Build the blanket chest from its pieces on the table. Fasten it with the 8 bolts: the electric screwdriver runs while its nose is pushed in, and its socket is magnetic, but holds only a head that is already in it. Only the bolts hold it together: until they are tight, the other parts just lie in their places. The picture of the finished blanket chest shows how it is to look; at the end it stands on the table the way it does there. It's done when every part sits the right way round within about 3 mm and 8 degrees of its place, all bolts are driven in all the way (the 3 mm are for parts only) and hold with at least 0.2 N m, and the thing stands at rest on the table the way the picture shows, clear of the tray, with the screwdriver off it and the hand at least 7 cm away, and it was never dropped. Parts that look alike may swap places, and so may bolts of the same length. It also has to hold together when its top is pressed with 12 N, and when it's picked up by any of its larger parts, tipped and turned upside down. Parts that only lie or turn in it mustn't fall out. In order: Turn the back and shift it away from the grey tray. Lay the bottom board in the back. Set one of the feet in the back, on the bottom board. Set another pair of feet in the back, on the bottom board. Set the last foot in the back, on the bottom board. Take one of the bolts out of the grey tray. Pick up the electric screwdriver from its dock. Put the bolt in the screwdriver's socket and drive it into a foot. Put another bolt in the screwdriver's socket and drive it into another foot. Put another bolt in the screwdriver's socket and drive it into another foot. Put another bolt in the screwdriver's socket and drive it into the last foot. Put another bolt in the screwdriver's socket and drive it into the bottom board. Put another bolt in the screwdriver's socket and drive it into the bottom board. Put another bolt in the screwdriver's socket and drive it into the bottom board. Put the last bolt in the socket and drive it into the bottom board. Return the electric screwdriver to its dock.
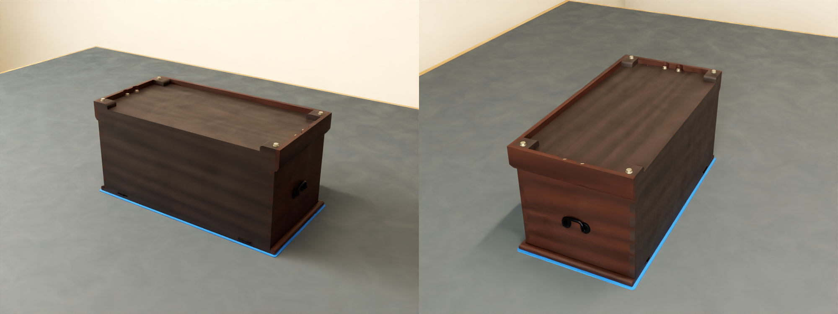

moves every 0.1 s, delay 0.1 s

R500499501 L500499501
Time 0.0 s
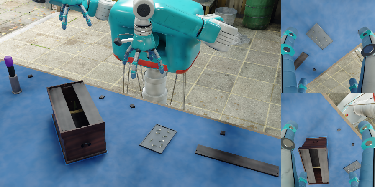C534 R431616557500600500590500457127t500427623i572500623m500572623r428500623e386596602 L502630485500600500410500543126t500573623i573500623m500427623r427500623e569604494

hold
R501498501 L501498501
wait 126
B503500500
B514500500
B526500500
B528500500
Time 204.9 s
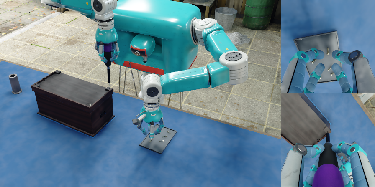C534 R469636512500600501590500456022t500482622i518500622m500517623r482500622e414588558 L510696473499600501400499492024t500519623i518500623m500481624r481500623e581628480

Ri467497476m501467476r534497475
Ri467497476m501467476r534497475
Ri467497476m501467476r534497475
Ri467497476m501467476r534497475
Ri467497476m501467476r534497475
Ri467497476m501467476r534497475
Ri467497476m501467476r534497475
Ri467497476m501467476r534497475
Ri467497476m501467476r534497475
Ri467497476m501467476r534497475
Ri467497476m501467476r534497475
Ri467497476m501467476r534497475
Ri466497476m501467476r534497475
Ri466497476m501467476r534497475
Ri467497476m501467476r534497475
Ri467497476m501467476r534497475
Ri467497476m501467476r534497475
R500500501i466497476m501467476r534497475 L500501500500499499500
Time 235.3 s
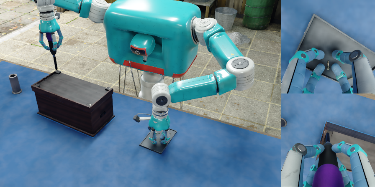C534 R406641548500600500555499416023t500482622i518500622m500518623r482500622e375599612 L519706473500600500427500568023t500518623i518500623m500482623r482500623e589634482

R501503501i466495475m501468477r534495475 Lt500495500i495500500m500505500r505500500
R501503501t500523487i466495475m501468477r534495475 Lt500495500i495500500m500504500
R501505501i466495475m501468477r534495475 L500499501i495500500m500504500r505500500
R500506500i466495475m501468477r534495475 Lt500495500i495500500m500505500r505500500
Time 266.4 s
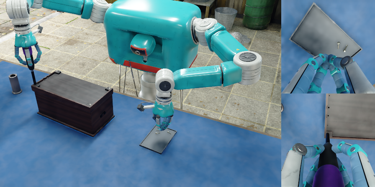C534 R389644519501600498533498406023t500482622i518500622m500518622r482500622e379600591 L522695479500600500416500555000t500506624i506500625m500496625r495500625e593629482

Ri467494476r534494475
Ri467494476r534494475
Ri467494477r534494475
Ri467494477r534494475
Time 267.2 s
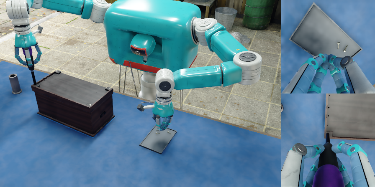C534 R389644519501600498533498405023t500482622i518500622m500518622r482500622e379600591 L522695479500600500416500555000t500506624i506500625m500496625r495500625e593629482

Ri467494477r534494475
Ri467494477r534494475
Ri467494477r534494475
Ri467494477r534494475
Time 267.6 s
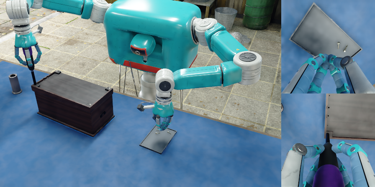C534 R389645519501600498533498406023t500482622i518500622m500518622r482500622e379600591 L522695479500600500416500555000t500506624i506500625m500496625r495500625e593629482

Ri467494477r534494475
Ri467494477r534494475
Ri467494477r534494475
Ri467494477r534494475
Ri467494477r534494475
Ri467494477r534494475
Ri467494477r534494475
Ri467494477r534494475
Ri467494477r534494475
Ri467494477r534494475
Ri467494477r534494475
Ri467494477r534494475
Ri467494477r534494475
Ri467494477r534494475
Ri467494477r534494475
Ri467494477r534494475
Ri467494477r534494475
Ri467494477r534494475
Ri467494477r534494475
Ri467494477r534494475
Ri467494477r534494475
Ri467494477r534494475
Ri467494477r534494475
Ri467494477r534494475
Ri467494477r534494475
Ri467494477r534494475
Ri467494477r534494475
Ri467494477r534494475
Ri467494477r534494475
Ri467494477r534494475
R500503501i467494477r534494475 L499497501500498500500
R500501501i467494477r534494475 L496495501501493501500
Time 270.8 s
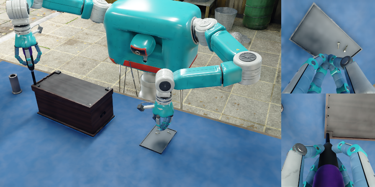C534 R389644519501600498533498405023t500482622i518500622m500518622r482500622e379600591 L522695479500600500416500554000t500506624i506500625m500496625r495500625e593629482

R500497501i467494477r534494475 L492491501502486503500
R500490501t500523485i467494476r534494474 L488488501504479504500
R504483500499500498500t500524485i467494476r534494474 L484485502506472504500
R511474499496500496500t500525484i467494476r534494474 L480481503507466504500
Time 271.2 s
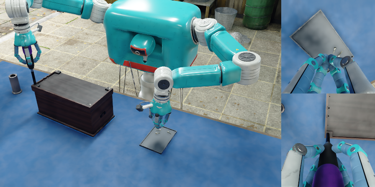C534 R389642519502600499533498405023t500482622i518500622m500518623r482500622e380599591 L517691479495600504405494531000t500506624i506500625m500496625r495500625e592629482

R518473499495500494500t500524484i467494476r534494474 L479479503508464504500
R524476498494500492500t500524485i467494476r534494474 L478480503509463504500
R530480496492500489500i467494476r534494474e500495506 L478481502511463503500e491495498
R534484496490500488500i467494476r534494474 L478481502512463503500
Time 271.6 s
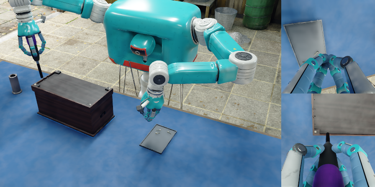C534 R400631517515598489531485406023t500482622i518500622m500518623r482500622e380596593 L506682480484598514406488469000t500506624i506500625m500496625r495500625e587627481

R536489496490500487500i467494476r534494474 L477480503512463502500
R536493495490500487500i467494476r534494474 L477480504513464501500
R536496494490500487500i467494476r534494474 L477480503515464500500
R537499494490500487500i467494476r534494474e496506504 L478480503516464499500
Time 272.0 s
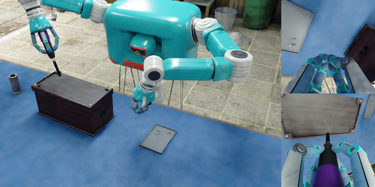C534 R414628515531592476527467410023t500482622i518500622m500518623r482500622e379597595 L497674481474594520432497427000t500506624i506500625m500496625r495500625e583626480

R539501493490500487500i467494476r534494474 L478481503517465498500
R539503492490500487500i467494476r534494474 L477481503517466498500
R540507492491499487500i467494476r534494474 L479482502516469498500
R540509491491499488500i467494476r534494474e499510494 L482484502515473498500
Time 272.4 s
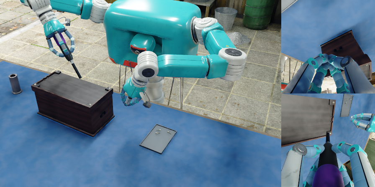C534 R432630511548580463519450416023t500482622i518500622m500518623r482500622e377601595 L487666482464589528477520405000t500506624i506500625m500496625r495500625e578624480

R540510490491500489500i467494476r534494474 L487488502512480498500
R538512489492500490500i467494476r534494474 L492492502508487498500
R532513490494500492500i467494476r534494474 L496495501504493499500
R525512491496500495500i467494476r534494474 L499497501
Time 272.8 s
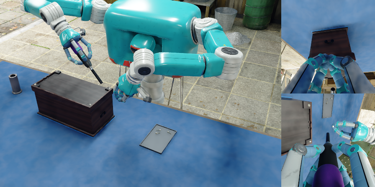C534 R449635505560566454510437423023t500482622i518500622m500518622r482500622e378606591 L481662483459586531504536407000t500506624i506500625m500496625r495500625e574623480

R519508493i467494476r534494474
R511506495499500499500i467494476r534494474 L501498501500500500500
R505502498i467494477r534494475
R502500500i467494477r534494475 L500499501
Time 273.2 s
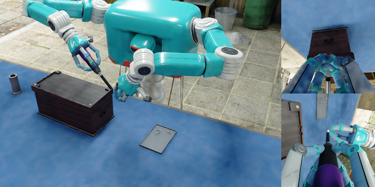C534 R456640502562563452508435424023t500482622i518500622m500518622r482500622e379609585 L481662483459586531505537407000t500506624i506500625m500496625r495500625e574623480

Ri467494476r534494474
R500498501i467494476r534494474
Ri467494477r534494474
Ri467494477r534494474
Ri467494477r534494474
Ri467494476r534494474
Ri467494476r534494474
Ri467494477r534494474
Ri467494477r534494474
Ri467494477r534494474
Ri467494477r534494474
Ri467494477r534494474
Ri467494477r534494474
Ri467494477r534494474
R502502501497501499500i467494477r534494474
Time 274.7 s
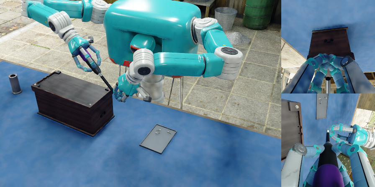C534 R456640502562563452508435425023t500482622i518500622m500518622r482500622e379609585 L481662483459586531505537407000t500506624i506500625m500496625r495500625e574623480

R507511502493502498500i467494477r534494474e498501504
R510514502492502498500i467494476r534494474
R509508501495501499500i467494476r534494474
R506503499i467494477r534494474
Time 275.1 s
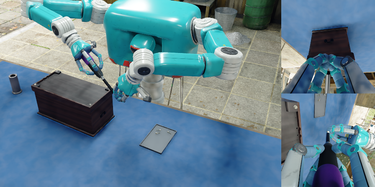C534 R458644502562557446505429430023t500482622i518500622m500518622r482500622e379609586 L481662483459586531505537407000t500506624i506500625m500496625r495500625e574623480

R504501498i467494477r534494474
Ri467494477r534494474
R502498500i467494477r534494474
R502498500496496504500i467494477r534494474
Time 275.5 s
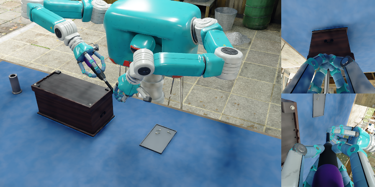C534 R460645501562556445504428431023t500482622i518500622m500518622r482500622e379610584 L481662483459586531505536407000t500506624i506500625m500496625r495500625e574623480

R502499500487488511500i467494477r534494474
R501499500480482517500i467494477r534494474
R501499501477479520500i467494477r534494474
R502499501477479520500i467494477r534494474
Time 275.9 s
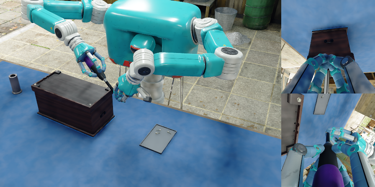C534 R460645501562556446525420446023t500482622i518500622m500518622r482500622e379612584 L481662483459586531505536407000t500506624i506500625m500496625r495500625e574623480

R502499501477479520500i467494477r534494474e500504498
R501499500477479520500t500523485i467494477r534494474
R501499500477479520500i467494477r534494474
R502499500487487514500t500524485i467494477r534494474
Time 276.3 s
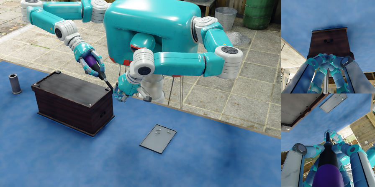C534 R460645501563556446561421489023t500482622i518500622m500518622r482500622e379614583 L481662483459586531505536407000t500506624i506500625m500496625r494500625e574622480

R503495498506504501500i467494477r534494474
R505492497521518491500i467494477r534494474
R506492497526523487500i467494477r534494474e510480490
R505493497526524487500t500523485i467494477r534494474
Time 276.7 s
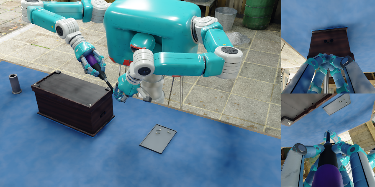C534 R461644500559561448565425486023t500482622i518500622m500518622r482500622e381612581 L481662483459586531505536407000t500506624i506500625m500496625r494500625e574622480

R504493497526525487500i467494477r534494474
R504493498521521489500i467494477r534494474
R503496500511512495500t500524485i467494477r534494474
R501498501i467494477r534494474
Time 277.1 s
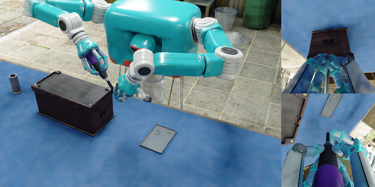C534 R463642499554569453537430439023t500482622i518500622m500518622r482500622e385605577 L481662483459586531505536407000t500506624i506500625m500496625r494500625e574623480

R499498502i467494477r534494474
R499497502i467494477r534494474
Ri467494477r534494474
Ri467494477r534494474
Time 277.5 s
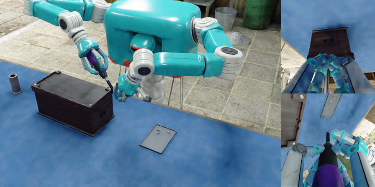C534 R463642499553570453536431438023t500482622i518500622m500518623r482500622e385604577 L481662483459586531505537407000t500506624i506500625m500496625r494500625e574623480

Ri467494477r534494474
Ri467494477r534494474
Ri467494477r534494474
R500497501i467494477r534494474
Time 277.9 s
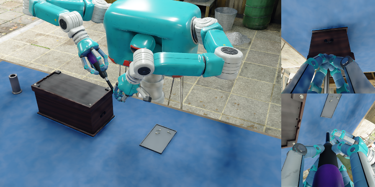C534 R463642499553570453536431438023t500482622i518500622m500518623r482500622e385604577 L481662483459586531505537407000t500506624i506500625m500496625r494500625e574623480

Ri467494477r534494474
R499497502i467494477r534494474
R500497502i467494477r534494474
Ri467494477r534494474
Ri467494477r534494474
R500498501i467494477r534494474
R498498502499500499500i467494477r534494474
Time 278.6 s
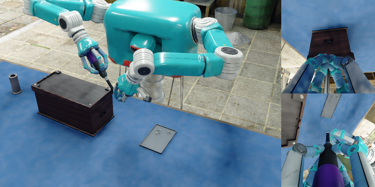C534 R462641499553570452536430438023t500482622i518500622m500518623r482500622e385604578 L481662483459586531505537407000t500506624i506500625m500496625r494500625e574623480

R496497504498500497500i467494477r534494474
R492498509496500495500i467494477r534494474
R487499513494500493500i467494477r534494474
R486500513493500492500i467494477r534494474
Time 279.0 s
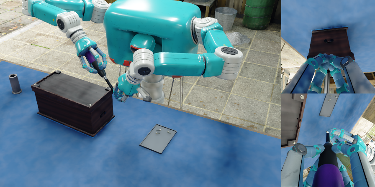C534 R461641501556566450533427440023t500482622i518500622m500518622r482500622e382606581 L481662483459586531505537407000t500506624i506500625m500496625r494500625e574623480

R489499510494500493500i467494477r534494474
R495499506i468494477r534494474e494503512
Ri468494477r534494474
Ri468494477r534494474
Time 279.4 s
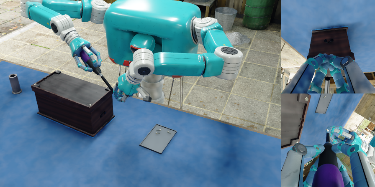C534 R456641505562556445525420446023t500482622i518500622m500518622r482500622e377610590 L481662483459586531505537407000t500506624i506500625m500496625r494500625e574623480

R500498501i467494477r534494474
Ri467494477r534494474
Ri468494477m499469478r534494474
Ri468494477m499469478r534494474
Ri468494477m499469478r534494474
Ri468494477m499469478r534494474
Ri468494477m499469478r534494474
Ri468494477m499469478r534494474
Ri468494477m499469478r534494474
Ri468494477m499469478r534494474
Ri468494477m499469478r534494474
Ri468494477m499469478r534494474
R502499501499500500500i468494477m499469478r534494474
R508505502495502502500i468494477m499469478r534494474
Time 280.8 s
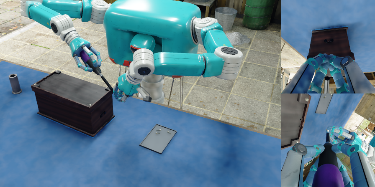C534 R456642505562557445526420446023t500482622i518500622m500518622r482500622e377610590 L481662483459586531505537407000t500506624i506500625m500496625r494500625e574623480

R514510503492504504500i468494477m499469478r534494474e505486496
R515509503492504503500i468494477m499469478r534494474
R511505501i468494477m499469478r534494474e504496494
R505503498i468494477m499469478r534494474
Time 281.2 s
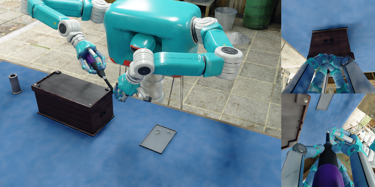C534 R461646505557553437526416453023t500482622i518500622m500518622r482500622e379607587 L481662483459586531505536407000t500506624i506500625m500496625r494500625e574623480

R502501497i468494477m499469478r534494474
R502498499i468494477m499469478r534494474
R501498500i468494477m499469478r534494474
R501498500497497504500i468494477m499469478r534494474
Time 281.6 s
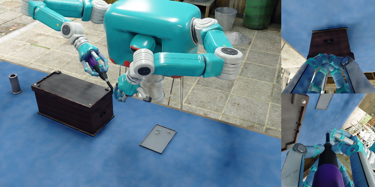C534 R462647504557553437526416453023t500482622i518500622m500518622r482500622e379607586 L481662483459586531505537407000t500506624i506500625m500496625r494500625e574623480

R502498500489489513500i468494477m499469478r534494474
R502498501482483520500i468494477m499469478r534494474
R501499501479481522500t500523485i468494477m499469478r534494474
R501499500479480523500i468494477m499469478r534494474e503490499
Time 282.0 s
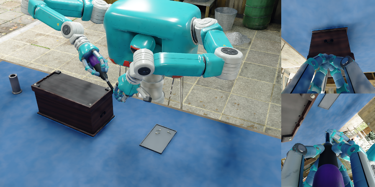C534 R462647503557553437551417476023t500482622i518500622m500518622r482500622e380605586 L481662483459586531505536407000t500506624i506500625m500496625r494500625e574623480

R501499500479480523500i468494477m499469478r534494474
R501498500479480523500t500524485i468494477m499469478r534494474
R501499501480481523500i468494477m499469478r534494474
R502497500487487517500i468494477m499469478r534494474e506488498
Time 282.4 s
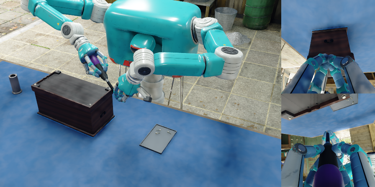C534 R462647503557553438575436514023t500482622i518500622m500518622r482500622e381601586 L481662483459586531505536407000t500506624i506500625m500496625r494500625e574623480

R503495499505502502500t500523486i468494477m499469478r534494474
R504493497519516489500i468494477m499469478r534494474
R505492497524522484500t500523485i468494477m499469478r534494474
R505492497525524483500t500524485i468494477m499469478r534494474e509490491
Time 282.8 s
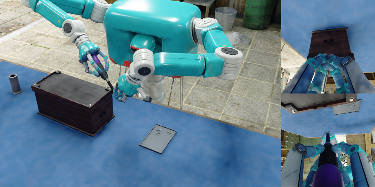C534 R463646503554558440579440513023t500482622i518500622m500518622r483500622e384597584 L481662483459586531505536407000t500506624i506500625m500496625r494500625e574623480

R505492497524525483500i468494477m499469478r534494474
R504494498520521486500t500523485i468494477m499469478r534494474
R503496499511511492500t500523486i468494477m499469478r534494474
R501497500i468494477m499469478r534494474
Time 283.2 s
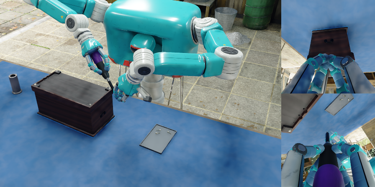C534 R465643501549566444559427466023t500482622i518500622m500518622r482500622e387593581 L481662483459586531505536407000t500506624i506500625m500496625r494500625e574623480

R500497502i468494477m499469478r534494474
R499496503t500523485i468494477m499469478r534494474
Ri468494477m499469478r534494474
Rt500524485i468494477m499469478r534494474
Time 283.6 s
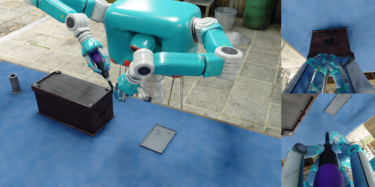C534 R465643501549567444557427462023t500482622i518500622m500518623r482500622e387593581 L481662483459586531505537407000t500506624i506500625m500496625r494500625e574623480

Ri468494477m499469478r534494474
Ri468494477m499469478r534494474
Rt500523485i468494477m499469478r534494474
Ri468494477m499469478r534494474 Lt500488492i479500485m500520486r520500486
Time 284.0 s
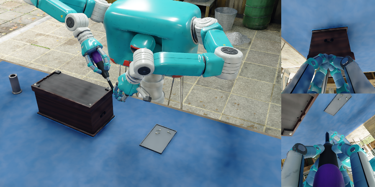C534 R464643501549567444557427462023t500482622i518500622m500518623r482500622e387593581 L481662483459586532505537407000t500506624i506500625m500496625r494500625e574623480

Ri468494477m499469478r534494474 L501498500t500499496i494500493m500504494r505500494
Rt500524485i468494477m499469478r534494474 Lt500510499i509500497m500489497r491500498
Ri468494477m499469478r534494474 L501498501t500512500i512500498m500486498r487500499
Ri468494477m499469478r534494474
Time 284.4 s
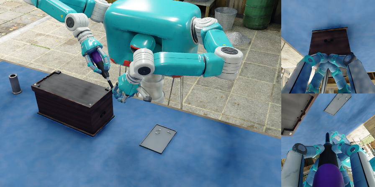C534 R464643501549567444557427462023t500482622i518500622m500518622r482500622e387593581 L481662483459586531505537407005t500511622i509500623m500493623r492500622e574623480

Rt500523485i468494477m499469478r534494474 Lm500491501
Ri468494477m499469478r534494474
Ri468494477m499469478r534494474
Rt500524485i468494477m499469478r534494474
Ri468494477m499469478r534494474
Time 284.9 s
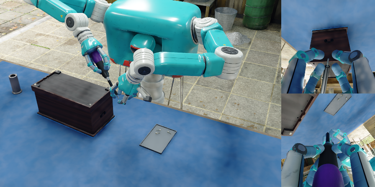C534 R464643502549567444557427462023t500482622i518500622m500518622r482500622e387593581 L481662483459586531505537407024t500519623i519500623m500482623r481500623e574623480

Ri468494477m499469478r534494474
Rt500523485i468494477m499469478r534494474
Ri468494477m499469478r534494474
Ri468494477m499469478r534494474
Rt500524485i468494477m499469478r534494474
Ri468494477m499469478r534494474
Ri468494477m499469478r534494474
Rt500523485i468494477m499469478r534494474
Ri468494477m499469478r534494474
Ri468494477m499469478r534494474
Rt500524485i468494477m499469478r534494474
Ri468494477m499469478r534494474
Ri468494477m499469478r534494474
Rt500523485i468494477m499469478r534494474
